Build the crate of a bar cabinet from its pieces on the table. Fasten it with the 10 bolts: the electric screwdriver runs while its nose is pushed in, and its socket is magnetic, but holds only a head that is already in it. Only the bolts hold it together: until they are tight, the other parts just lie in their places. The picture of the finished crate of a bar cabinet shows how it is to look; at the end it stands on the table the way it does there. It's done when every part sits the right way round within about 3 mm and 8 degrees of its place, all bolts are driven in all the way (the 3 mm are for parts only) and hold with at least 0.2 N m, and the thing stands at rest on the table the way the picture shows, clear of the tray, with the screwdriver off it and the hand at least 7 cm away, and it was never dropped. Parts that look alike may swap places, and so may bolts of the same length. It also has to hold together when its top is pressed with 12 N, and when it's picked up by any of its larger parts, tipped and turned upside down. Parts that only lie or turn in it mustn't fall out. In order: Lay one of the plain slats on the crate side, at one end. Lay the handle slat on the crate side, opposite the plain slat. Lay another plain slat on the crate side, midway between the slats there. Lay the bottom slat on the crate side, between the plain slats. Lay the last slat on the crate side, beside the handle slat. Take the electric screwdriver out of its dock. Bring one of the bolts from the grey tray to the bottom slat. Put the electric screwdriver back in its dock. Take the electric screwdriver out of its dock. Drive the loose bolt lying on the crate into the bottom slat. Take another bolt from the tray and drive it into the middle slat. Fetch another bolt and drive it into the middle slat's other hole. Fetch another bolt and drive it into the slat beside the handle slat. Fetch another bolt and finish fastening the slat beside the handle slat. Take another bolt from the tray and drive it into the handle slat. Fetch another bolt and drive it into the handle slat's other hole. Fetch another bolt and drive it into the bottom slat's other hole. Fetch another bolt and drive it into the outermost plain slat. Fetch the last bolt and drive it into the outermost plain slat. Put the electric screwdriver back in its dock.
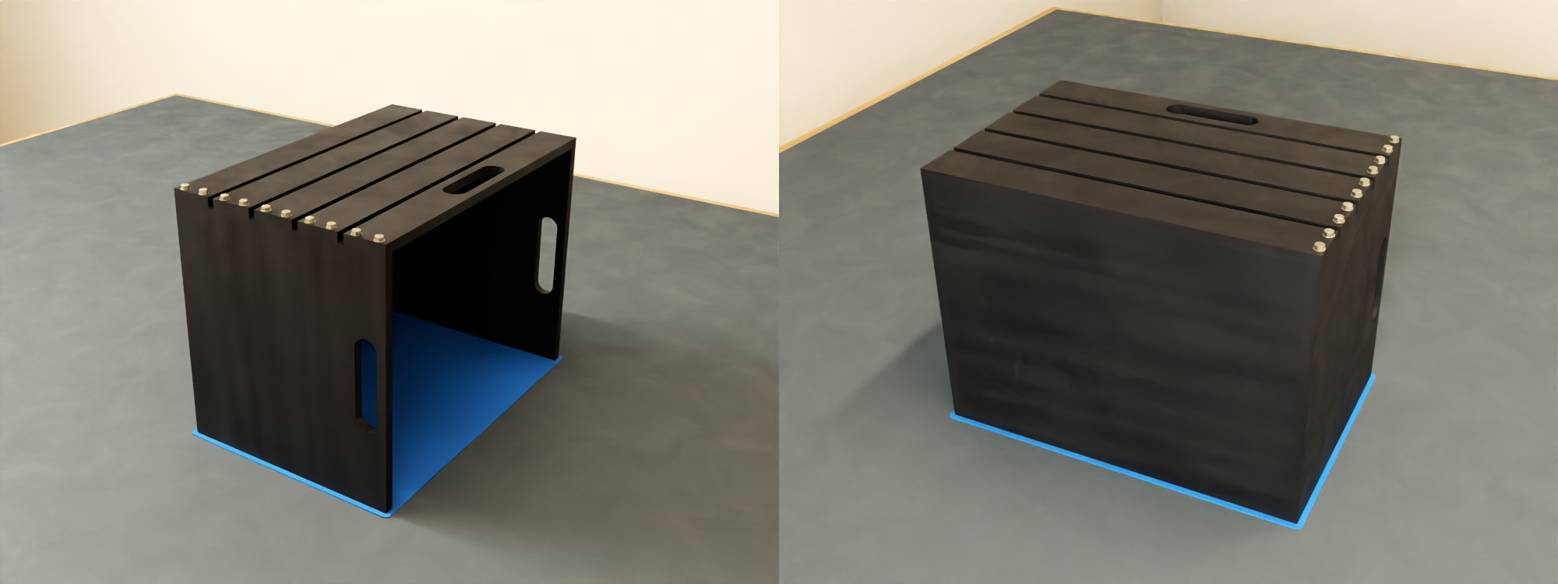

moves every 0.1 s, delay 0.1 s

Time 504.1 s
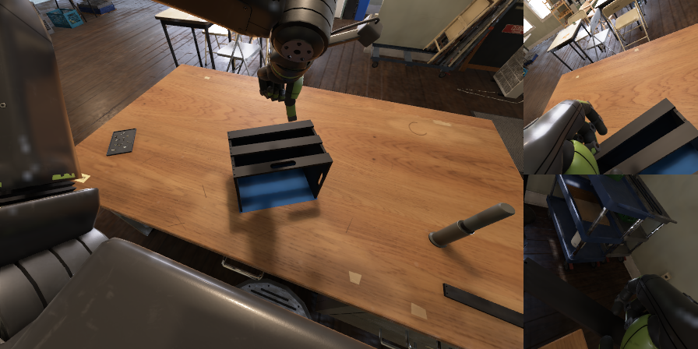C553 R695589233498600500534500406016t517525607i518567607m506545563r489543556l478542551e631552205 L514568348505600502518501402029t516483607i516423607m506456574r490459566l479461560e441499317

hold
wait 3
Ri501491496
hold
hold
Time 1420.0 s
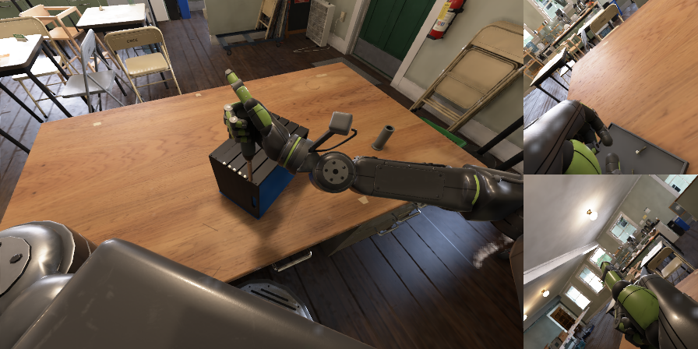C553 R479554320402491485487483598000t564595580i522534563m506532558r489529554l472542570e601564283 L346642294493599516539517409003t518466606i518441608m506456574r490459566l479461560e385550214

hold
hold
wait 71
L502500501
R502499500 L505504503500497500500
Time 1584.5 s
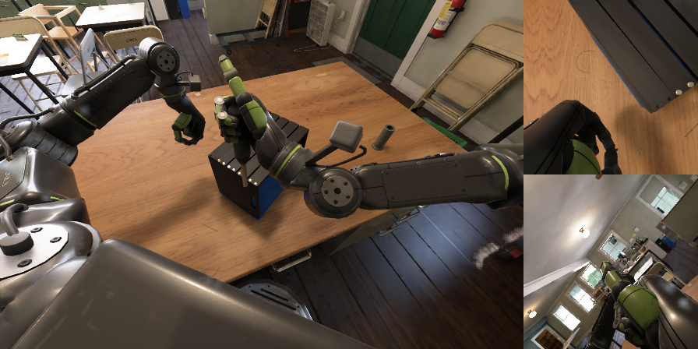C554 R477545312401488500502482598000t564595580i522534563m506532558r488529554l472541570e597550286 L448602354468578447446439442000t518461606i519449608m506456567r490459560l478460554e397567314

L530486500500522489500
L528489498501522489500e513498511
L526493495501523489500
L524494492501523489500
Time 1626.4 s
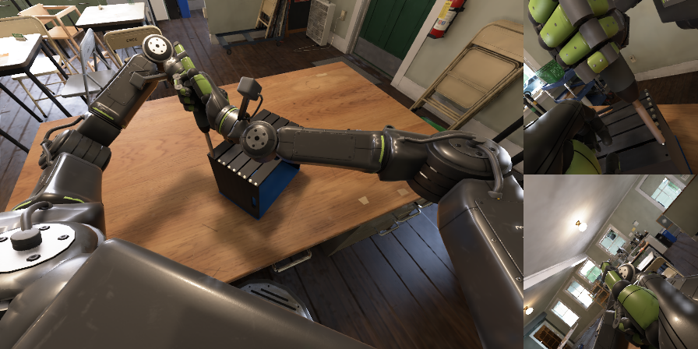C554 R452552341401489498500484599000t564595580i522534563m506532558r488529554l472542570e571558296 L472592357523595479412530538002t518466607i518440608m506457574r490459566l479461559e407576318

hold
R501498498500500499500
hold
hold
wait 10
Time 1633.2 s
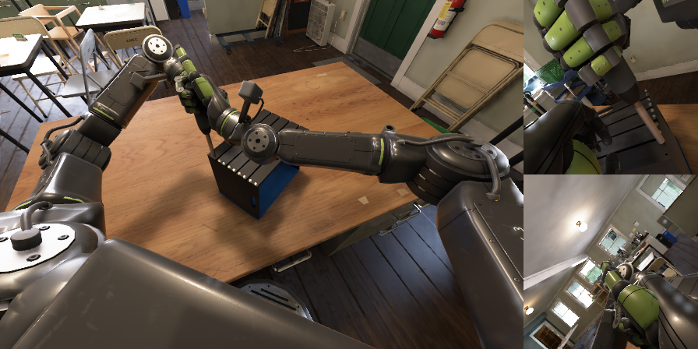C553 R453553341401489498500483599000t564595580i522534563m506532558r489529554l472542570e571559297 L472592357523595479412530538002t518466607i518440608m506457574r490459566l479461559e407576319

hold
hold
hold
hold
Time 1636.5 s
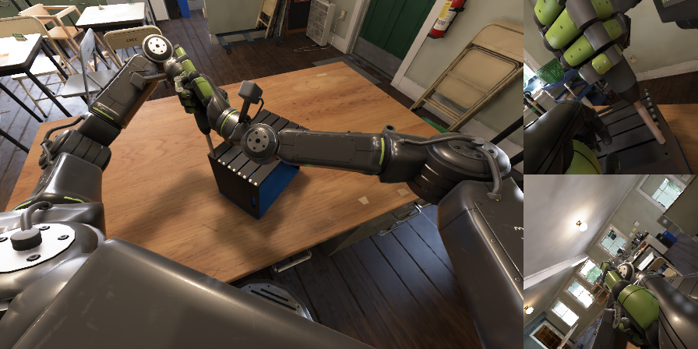C554 R452552341401489498500483599000t564595580i522534563m506532558r488529554l472542570e571559296 L472592357523595479412530538002t518466607i518440608m506457574r490459566l479461559e407576318

R501501499 L500498502499493497500
R501503498499500501500 L499498506498487495500
R501504498 L494500509496479492500
R501504498 L486505511494473491500
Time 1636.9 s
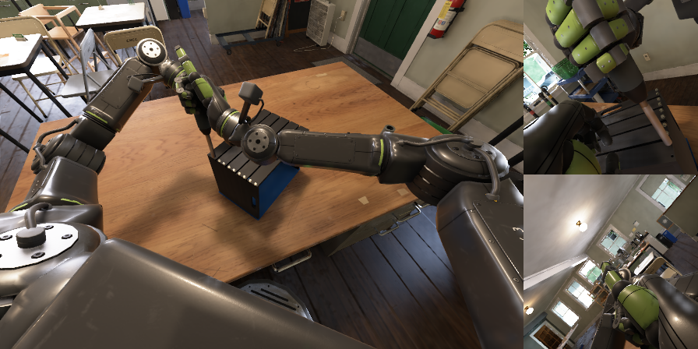C554 R453553341401489498500483599000t564595580i522534563m506532558r488529554l472542570e571559296 L472592360531593480410536525002t518466607i518440608m506457574r490459566l479461559e404577316

R501504499 L475513510492470492500
L467520507491470493500
R501503499 L462526504491471495500
L463526501492475497500e469474465
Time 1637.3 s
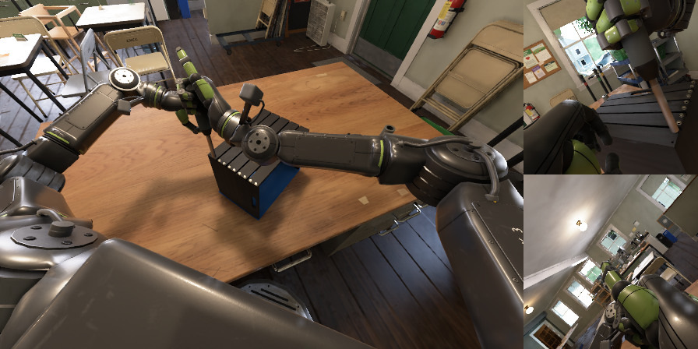C553 R453553341401489498500483599000t564595580i522534563m506532558r489529554l472542570e572560296 L461598364549586487413546480002t518466607i518440608m506457574r490459566l479461559e391577302

L467523497493481498500
L472518495494485499500
L475516494495487500500
L483512495497491500500e494474492
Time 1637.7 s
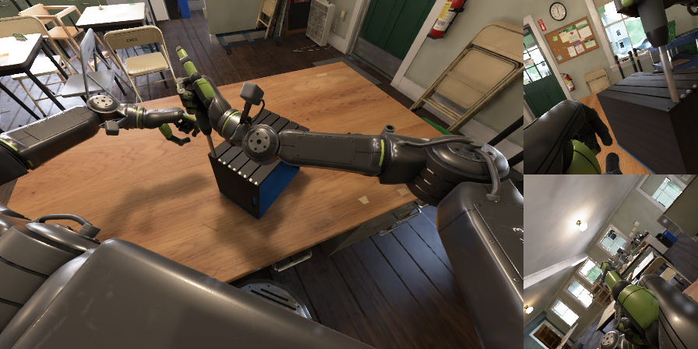C553 R453553341401490498499483599000t564595580i522534563m506532558r489529554l472542570e572560297 L447607364554584493424545452002t518466607i518440608m506457574r490459566l479461559e380564290

L489508495498494500500e497493493
L491506496498496500500e497506491
L491507495497496500500
L491504495498496500500
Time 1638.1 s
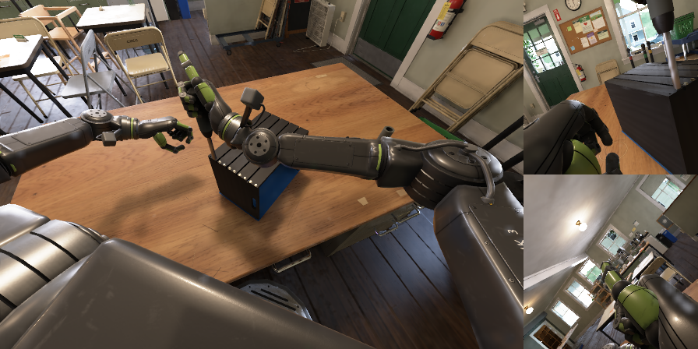C553 R453555341401489498500484599000t564595580i522534563m506532558r489529554l472542570e572561296 L442613363555584495429543444002t518466607i518440608m506457574r490459566l479461559e378559286

L491503495499496501500
L492504496499496501500
L492504496498496500500e499513490
R501502499 L492504496498496500500
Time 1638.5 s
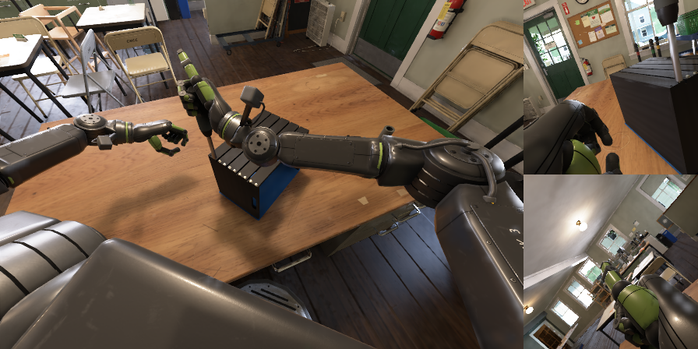C553 R453554341401489498500483599000t564595580i522534563m506532558r489529554l472542570e572561296 L438615362555584496432541439002t518466607i518440608m506457574r490459566l479461559e377564282

L491505495498496500500
L480511489496491501500e499522476
L465517483494485501500e499530461
R501502498 L457520477493482502500e500526455
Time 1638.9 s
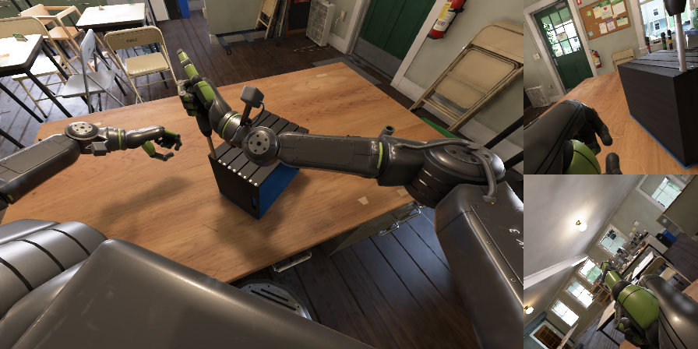C553 R453554341401489498500484599000t564595580i522534563m506532558r489529554l472542570e572561296 L430619358555584498440538430002t518465607i518440608m506457574r490459566l479461559e376570275

R501502498 L456518476492483502500e502520458
L458518475492483502500e506520460
L460518475492483502500e510522462
R501502499 L462517472493484503500e512519463
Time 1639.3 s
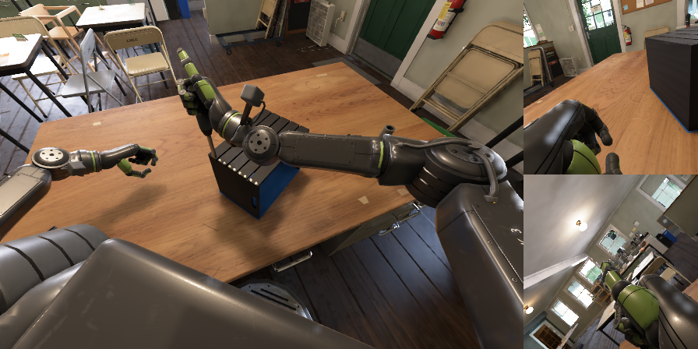C553 R453554341401489498500483599000t564595580i522534563m506532558r489529554l472542570e572561297 L412627349553585503460528413002t518465607i518440608m506457574r490459566l479461559e378580256

L462516469493484504500e514519464
L463515466493485504500e518521466
L464515465493486504500e520520469
L464515465493486504500e519517473
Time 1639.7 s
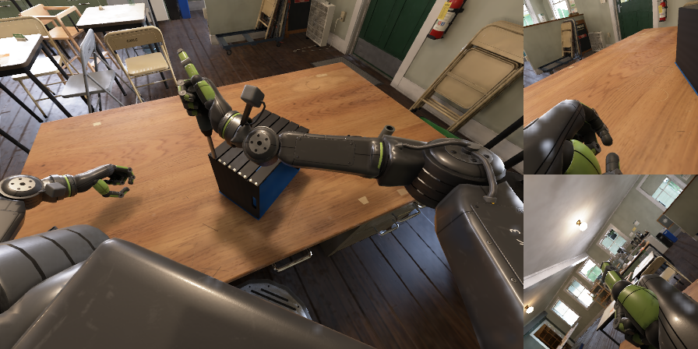C553 R453554341401489498499483599000t564595580i522534563m506532558r489529554l472542570e572561297 L395634336547588506481517403002t518465607i518440608m506457574r490459566l479461559e384589240

L464514466493485504500e516510476
R501503499 L465512465493486504500e516510478
L466511464493486504500
R501503500 L468509462494486505500e517508480
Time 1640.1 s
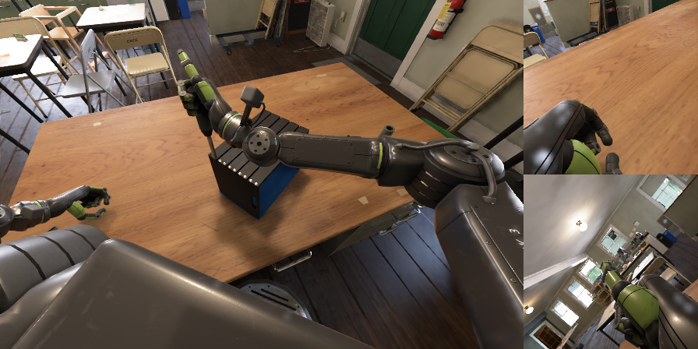C553 R453554341401489498500483599000t564595580i522534563m506532558r489529554l472542570e572561297 L379640321541591506502506400002t518465607i518440608m506457574r490459566l479461559e392595229

L469504460494487506500e519509481
R501503500 L472501459494487505500e519509483
L472500458494487505500e516505484
L472499458494487506500e516505486
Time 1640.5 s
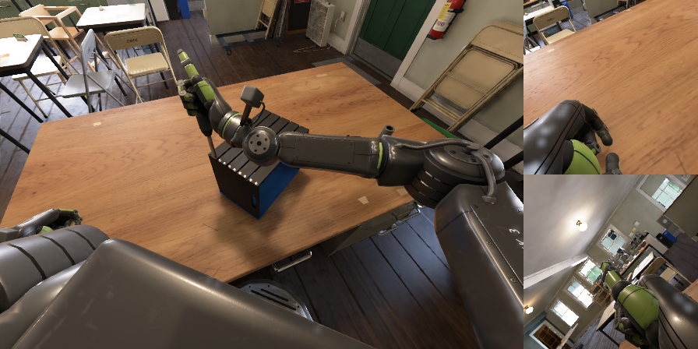C553 R453554341401489498500483599000t564595580i522534563m506532558r489529554l472542570e572561297 L365643303533594506522499402002t518465607i518440608m506457574r490459566l479461559e399598220

L471499457494487506500e514504489
L473499460494488505500e512505493
L474500462494488505500
L479500471495491504500
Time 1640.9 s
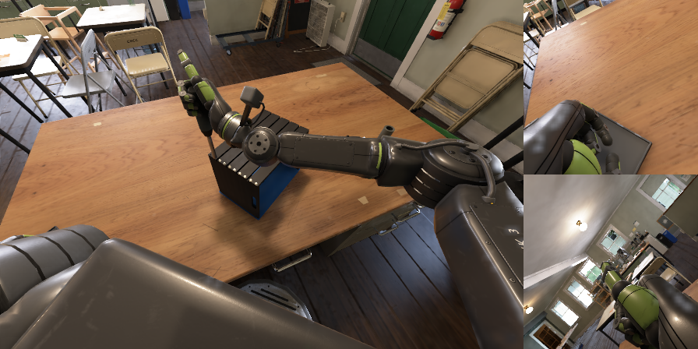C553 R453555342401490498500483599000t564595580i522534563m506532558r489529554l472542570e572561297 L352643285525597504540493409002t518465607i518440608m506457574r490459566l479461559e406600215

R501503500 L485500479496494503500
R501502500 L493499490498497502500
R501501500 L499499496
R500499500499500501500
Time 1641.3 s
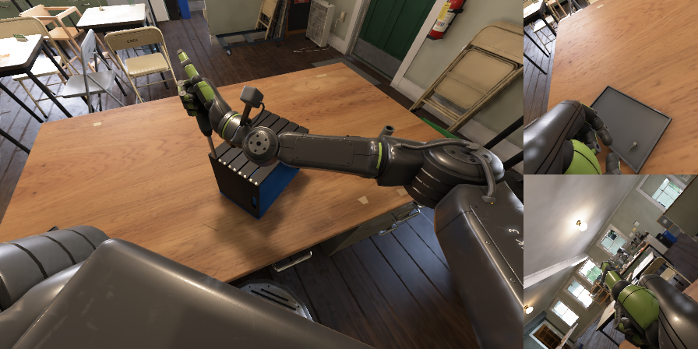C553 R453554342401490498500483599000t564595580i522534563m506532558r489529554l472542570e572561297 L346643277521598501548491413002t518465607i518440608m506457574r490459566l479461559e407598212

R500498500
L501499501
R501499500
hold
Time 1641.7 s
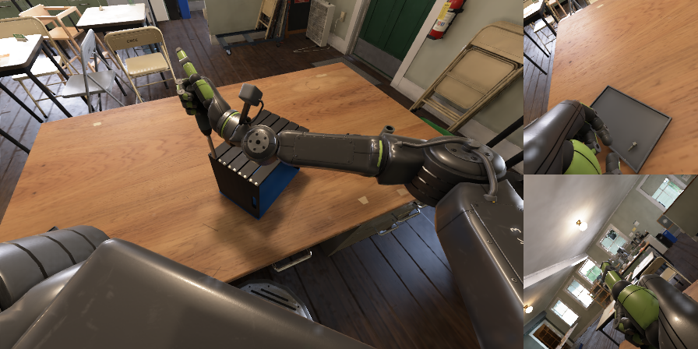C553 R453554341401490498499483599000t564595580i522534563m506532558r488529554l472542570e572560297 L346643277521598501548491413002t518465607i518440608m506457574r490459566l479461559e407598212

hold
hold
hold
hold
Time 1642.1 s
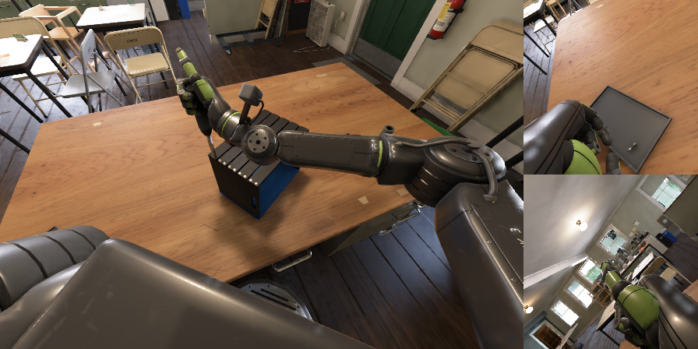C553 R453554341401490498499483599000t564595580i522534563m506532558r488529554l472542570e572560297 L346643277521598501548491413002t518465607i518440608m506457574r490459566l479461559e407598212

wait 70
L502500501500498500500
R501498500 L505504503500495500500
R501495500499500500500 L508509505500492500500
R501491500 L510513507500489500500
R502486500 L509515507500489500500
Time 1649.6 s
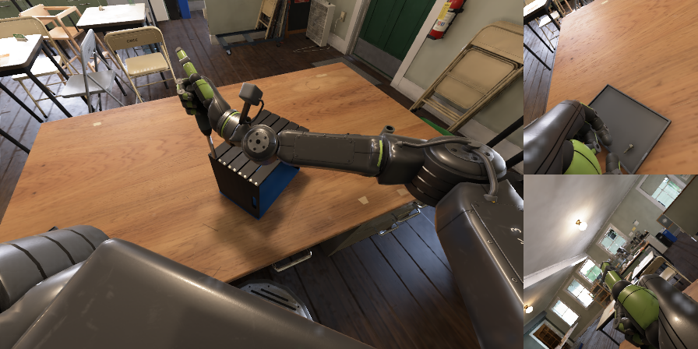C553 R453554341401490498499484599000t564595580i522533563m506532558r488529554l472542570e572560297 L348646278521598503554491416002t518465607i518440608m506457574r490459566l479461559e410600211

R502485500 L506515504500493500500
R501484501 L503513501
R500487501 L502509499500499501500
R502491498 L502505500
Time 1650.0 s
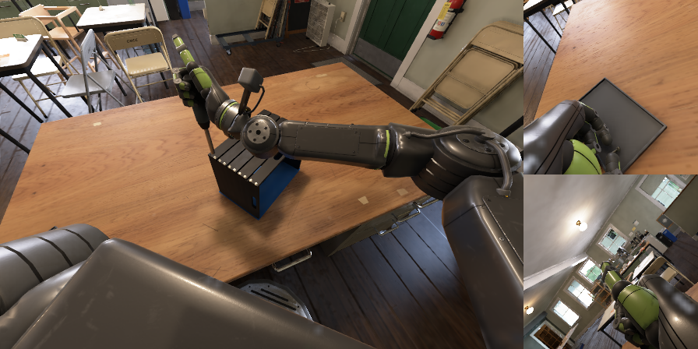C553 R453548342401489498499484599000t564595580i522534563m506532558r488529554l472542570e572555297 L350652280521598505562490422002t518465607i518440608m506457574r490459566l479461559e413604212

R506495493 L501501500
R511498487
R514499478 Li500500501
R518499471 Lt500496500i500504501
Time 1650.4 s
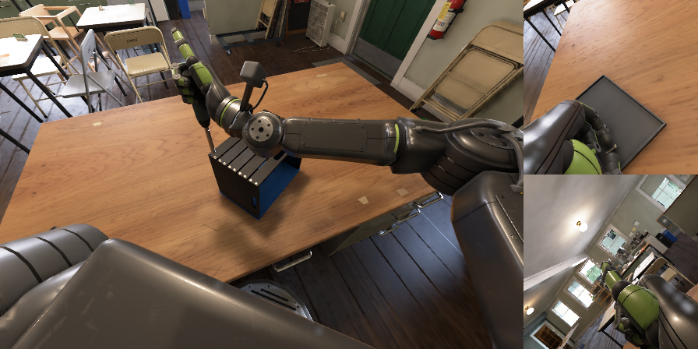C553 R454546339401489498499484599000t564595580i522534563m506532558r488529554l472542570e574552297 L350654280520598505563491423002t518465607i518441607m506457574r490459566l479461559e414605212

R519499466
R520499464 Li500505500
R519498465e518489493 Lt500498500i501505500
R518498469 Le500502503
